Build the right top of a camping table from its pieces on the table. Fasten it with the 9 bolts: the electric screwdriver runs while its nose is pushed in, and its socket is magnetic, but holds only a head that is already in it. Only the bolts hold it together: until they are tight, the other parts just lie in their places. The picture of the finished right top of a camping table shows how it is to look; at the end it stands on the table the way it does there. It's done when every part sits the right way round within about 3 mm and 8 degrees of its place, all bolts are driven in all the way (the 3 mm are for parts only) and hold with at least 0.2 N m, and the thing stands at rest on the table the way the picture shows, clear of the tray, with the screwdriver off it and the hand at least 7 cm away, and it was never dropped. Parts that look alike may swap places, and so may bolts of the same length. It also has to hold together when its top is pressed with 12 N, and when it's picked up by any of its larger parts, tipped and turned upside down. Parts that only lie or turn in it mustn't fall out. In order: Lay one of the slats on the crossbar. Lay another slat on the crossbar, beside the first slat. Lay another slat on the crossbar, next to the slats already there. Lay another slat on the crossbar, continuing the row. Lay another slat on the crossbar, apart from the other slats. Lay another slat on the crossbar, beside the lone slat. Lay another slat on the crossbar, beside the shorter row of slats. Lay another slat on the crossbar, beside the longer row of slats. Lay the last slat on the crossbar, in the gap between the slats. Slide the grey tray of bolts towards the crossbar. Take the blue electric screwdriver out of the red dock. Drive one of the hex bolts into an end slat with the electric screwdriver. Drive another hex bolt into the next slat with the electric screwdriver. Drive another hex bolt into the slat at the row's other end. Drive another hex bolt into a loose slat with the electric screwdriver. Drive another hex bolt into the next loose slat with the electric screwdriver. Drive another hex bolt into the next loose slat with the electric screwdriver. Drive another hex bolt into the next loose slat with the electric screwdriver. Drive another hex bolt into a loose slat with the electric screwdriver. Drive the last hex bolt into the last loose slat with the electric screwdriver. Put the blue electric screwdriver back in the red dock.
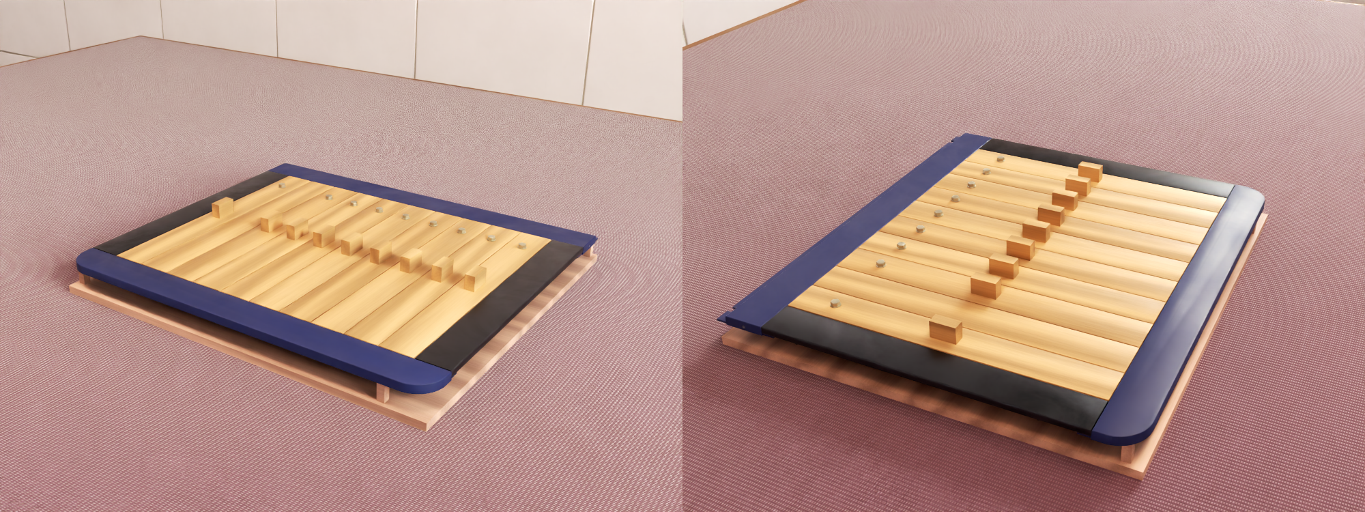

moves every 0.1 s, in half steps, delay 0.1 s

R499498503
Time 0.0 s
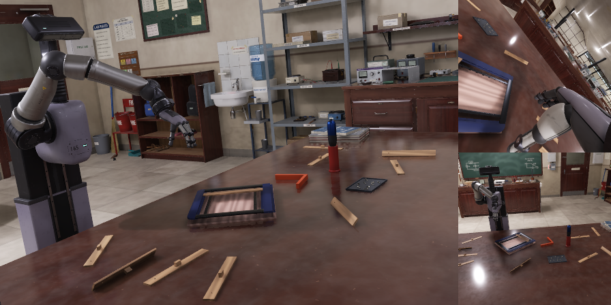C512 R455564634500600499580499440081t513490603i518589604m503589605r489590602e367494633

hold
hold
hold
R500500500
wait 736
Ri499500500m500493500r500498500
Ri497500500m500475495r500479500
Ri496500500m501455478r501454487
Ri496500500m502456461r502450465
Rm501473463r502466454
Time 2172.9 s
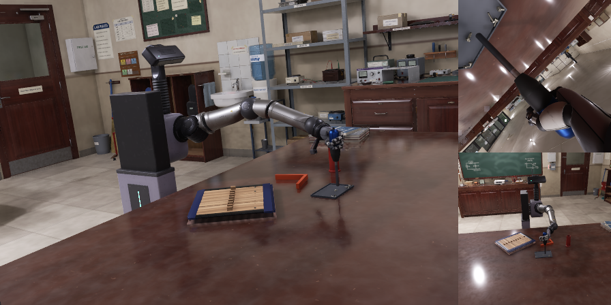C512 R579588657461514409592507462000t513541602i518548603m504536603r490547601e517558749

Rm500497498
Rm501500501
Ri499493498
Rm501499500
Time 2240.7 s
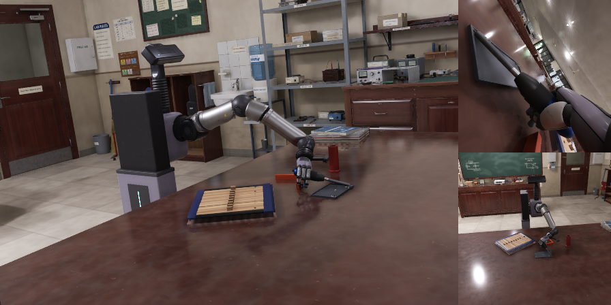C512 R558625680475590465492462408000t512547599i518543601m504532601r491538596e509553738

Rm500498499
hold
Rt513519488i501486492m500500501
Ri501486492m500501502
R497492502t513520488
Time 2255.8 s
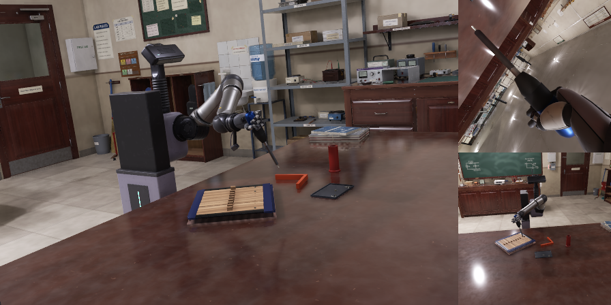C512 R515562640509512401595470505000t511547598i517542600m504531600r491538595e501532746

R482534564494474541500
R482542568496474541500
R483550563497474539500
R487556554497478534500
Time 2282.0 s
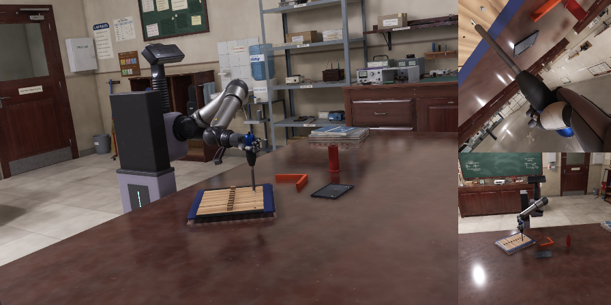C512 R512582652527512405596507528000t512549598i518541599m504531600r491539596e506538745

hold
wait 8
Ri499491495
hold
Ri499491496
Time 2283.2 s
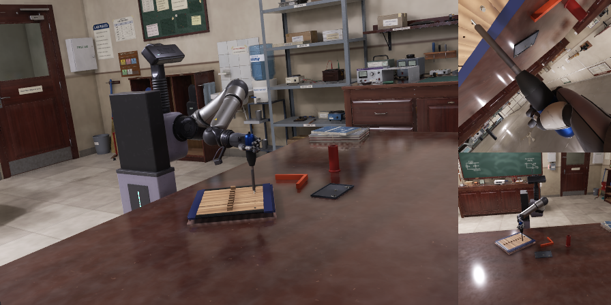C512 R512582652527512405596507528000t512549598i518541599m504531600r491539596e506538745

Ri498493498
Ri498492497
Ri499490495
hold
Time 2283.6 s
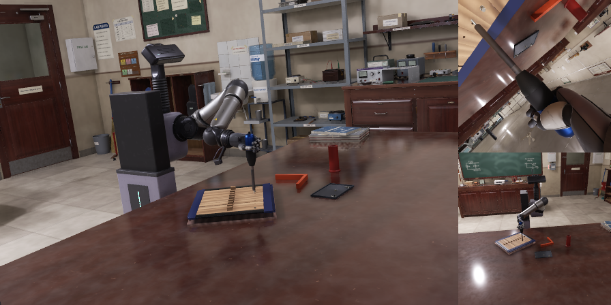C512 R512582652527512405596507528000t512549598i517541600m504531599r491539596e506538745

Rt511515491m500497499
Ri498494497
Rt508514492i498495498m501496498
Ri498494498m501495497
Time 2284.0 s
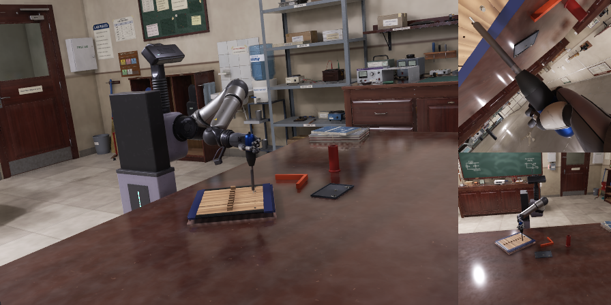C512 R512582652527512405596507528000t514549597i519540599m504531600r491539596e506538745

Ri499492496m501496497
Rm500498499
Ri498494497
Rt506513493i496498500
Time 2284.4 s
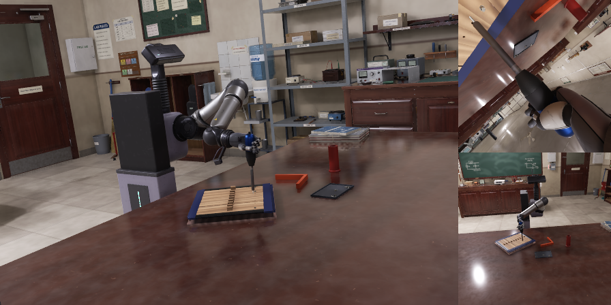C512 R512582652527512405596507528000t515549597i521540599m504531600r491539596e506538745

Ri496497500m501496497
Ri498492497m501494496
Rt509513493i499491495m501495497
Ri499491495m500498499
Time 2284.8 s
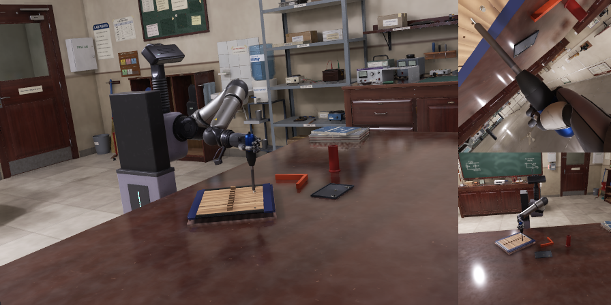C512 R512582652527512405596507528000t512549597i518541600m504531600r491539596e506538745

Ri498492497
Ri499492497m500497499
Rt511514492i500490495m500496498
Ri499492496
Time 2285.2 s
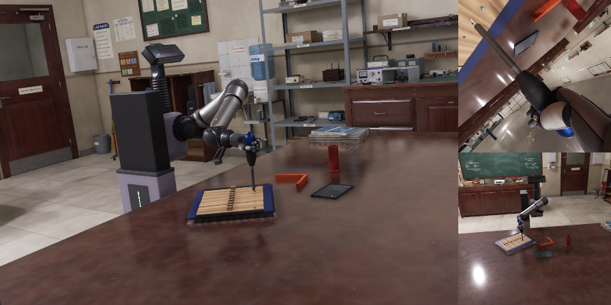C512 R512582652527512405596507528000t512549598i517540599m504531600r491539596e506538745

Rt509514492i499493497m501495496
Rt508514493i498495498
Rt506513494i497499501
Ri498495499m500497499
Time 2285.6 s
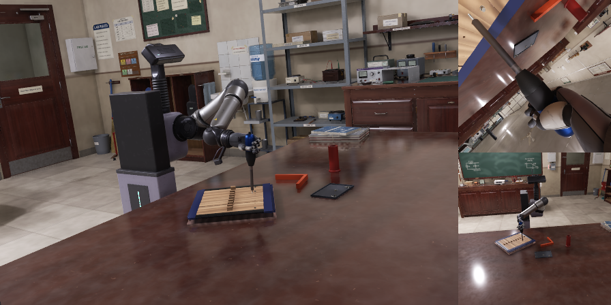C512 R512582652527512405596507528000t514549597i519540599m504531599r491539596e506538745

Rt509514493i499492497m500498500
Rm500498499
Ri498494498m501496497
Rt507513493i497497499m501495497
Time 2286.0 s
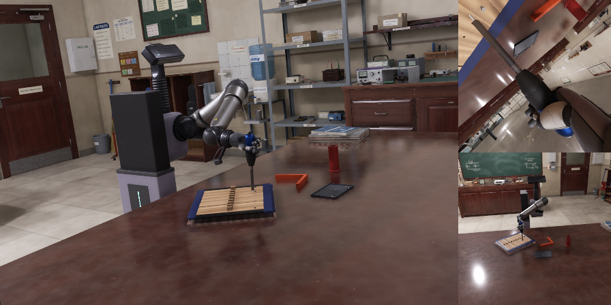C512 R512582652527512405596507528000t514549598i520540599m504532600r491539596e506538745

Ri497496499
Ri498493497m500497499
Rt510513493i499491496
hold
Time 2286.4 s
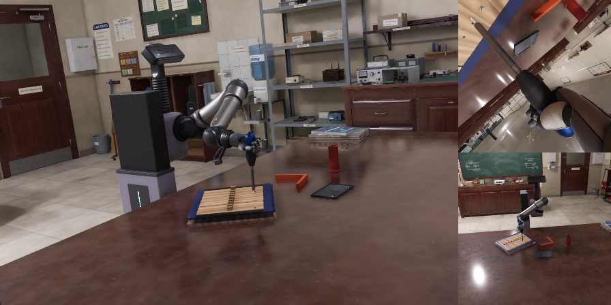C512 R512582652527512405596507528000t511549597i518541600m504531600r491539596e506538745

Rt510515492i500491496m500496497
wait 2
Ri500492496
hold
R500494504
hold
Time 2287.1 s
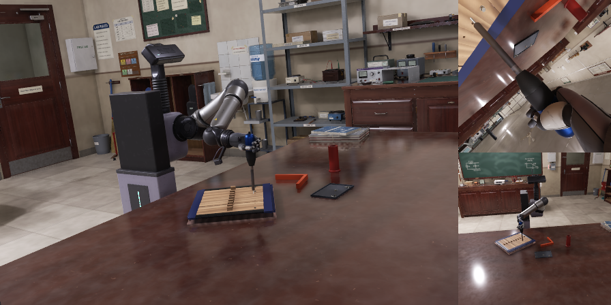C512 R512582652527512405596507528000t511548598i517539599m504531599r491539596e506538745

R502492503t511515491
R501494502
R501496502
R499498503
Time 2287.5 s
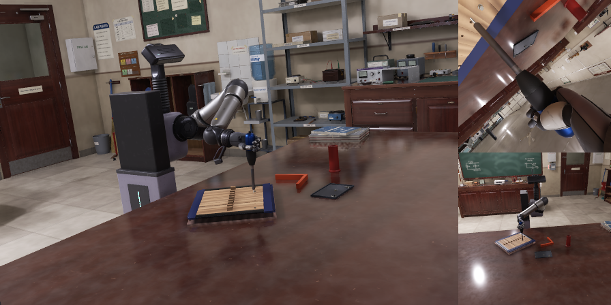C512 R512581652527512405596507528000t511548598i517539599m504531599r491539596e506538746

R498500504
R498500504
R498500504
R499500503
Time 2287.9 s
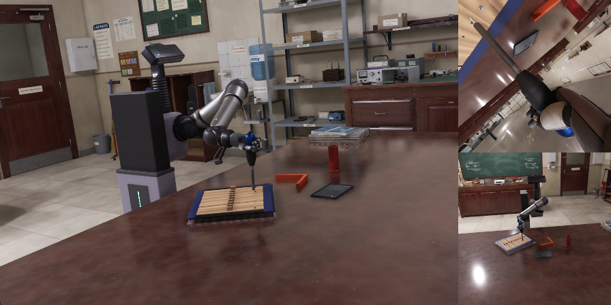C512 R512582652527512405596507528000t511548598i517539599m504531599r491539596e506538746

Ri500493497
R500500504
hold
R499496503
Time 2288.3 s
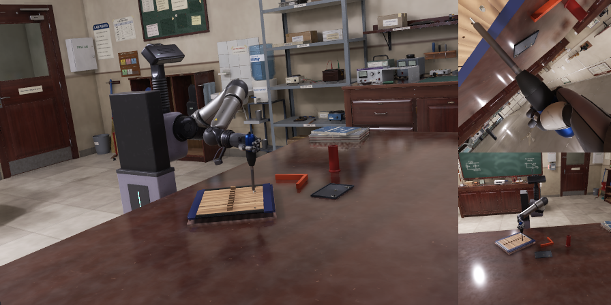C512 R512582652527512405596507528000t511548598i517539599m504531599r491539596e506538745

hold
Rm500497499
Rt511516491
hold
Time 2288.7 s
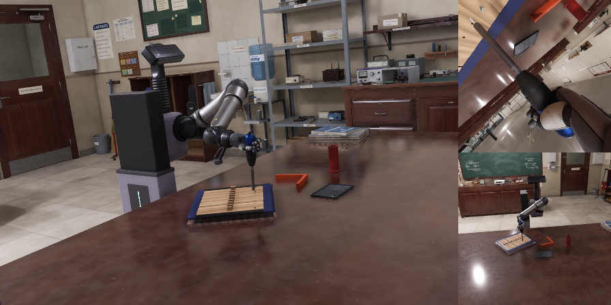C512 R512582652527512405596507528000t511548598i517539599m504531600r491539596e506538745

hold
hold
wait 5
Ri500494498
hold
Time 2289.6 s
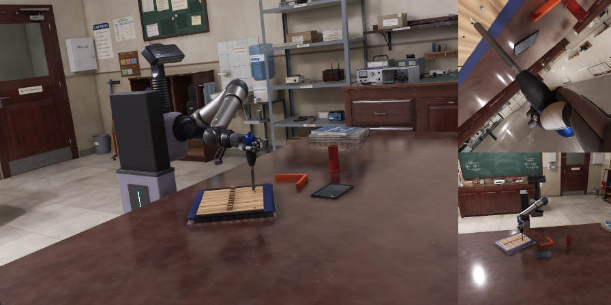C512 R512582652527512405596507528000t511548598i517539599m504531600r491539596e506538745

hold
Ri499496499m500496497
hold
hold
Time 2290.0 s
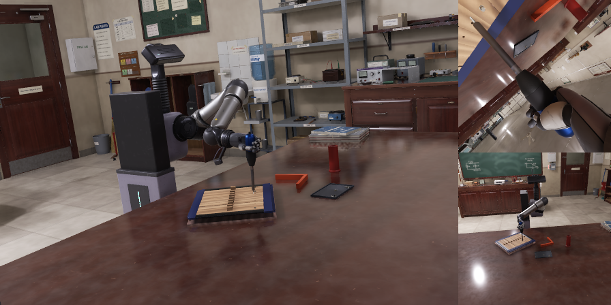C512 R512582652527512405596507528000t512549598i517539599m504531600r491539596e506538745

Ri500495498
hold
Rm500497498
Rt510515492i499497500
Ri499498500m501496498
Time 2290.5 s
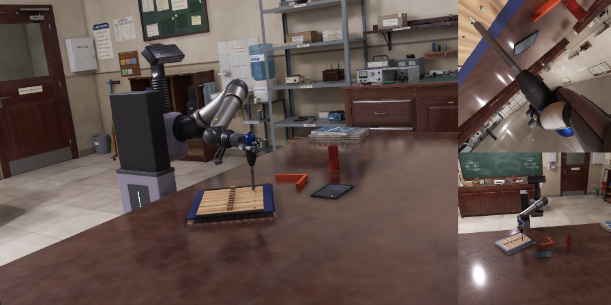C512 R512582652527512405596507528000t513549597i518540599m504531599r491539596e506538745

hold
Ri499497500
Rt510514492m500497499
Rm500498499
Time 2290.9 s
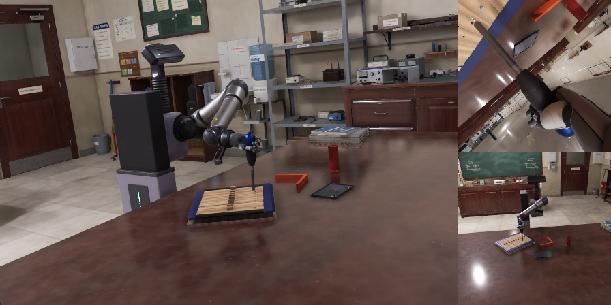C512 R512582652527512405596507528000t512549597i518540599m504531600r491539596e506538745

Ri499496499m500497498
Rm501495497
hold
hold
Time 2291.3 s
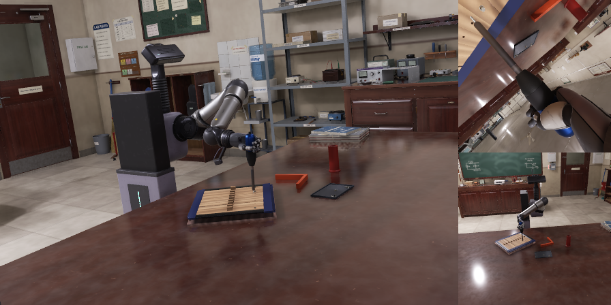C512 R512582652527512405596507528000t512549597i517540599m504531600r491539596e506538745

Rm500497498
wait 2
Rm500496497
Rm501495497
hold
Rm500496498
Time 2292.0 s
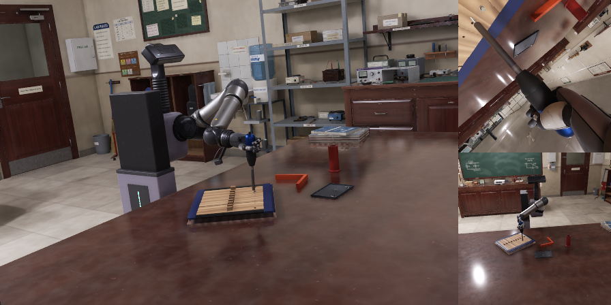C512 R512582652527512405596507528000t512549597i517540599m504531600r491539596e506538745

Rm500497499
hold
Rm500496498
Rm501495497
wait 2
Rm500497498
hold
Ri500496500
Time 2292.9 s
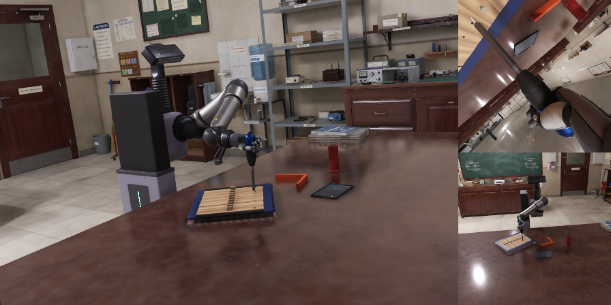C512 R512582652527512405596507528000t512549597i517540599m504531600r491539596e506538745

Rm500496498
Ri499497500m501495497
Ri499499501
hold
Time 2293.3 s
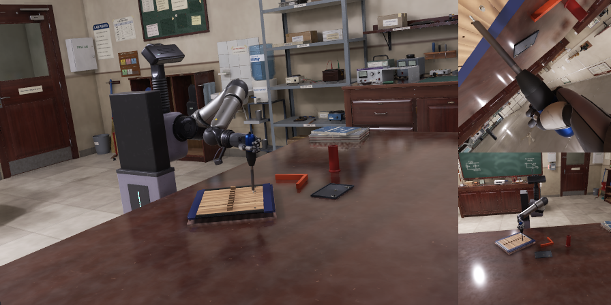C512 R512582652527512405596507528000t512549597i518540599m504531600r491539596e506538745

Ri499497500m500497498
hold
hold
Rm500496498
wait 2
Rm501495497
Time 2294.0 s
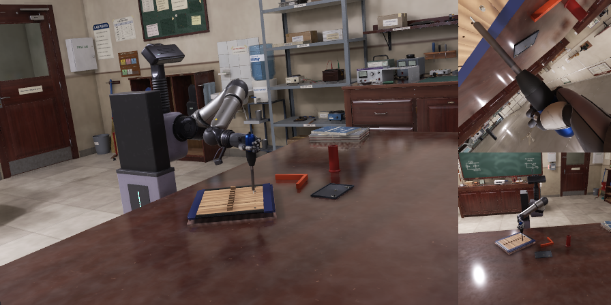C512 R512582652527512405596507528000t512549597i517540599m504531600r491539596e506538745

hold
Rm500496498
Rm500497499
hold
R499494503m500496497
R499492503i500497500
R501492502
R503492501i500498500
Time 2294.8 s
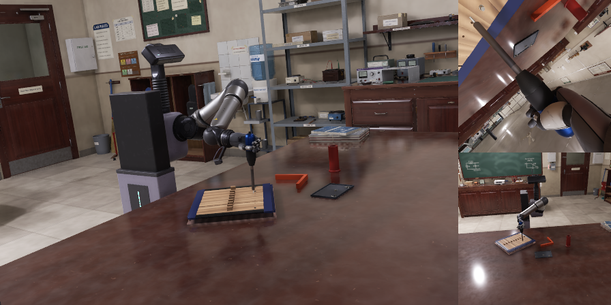C512 R512582652527512405596507528000t512549597i518540599m504531599r491539596e506538746

R504494502i499499501
Rm501495497
R500498504
R499500503m500496498
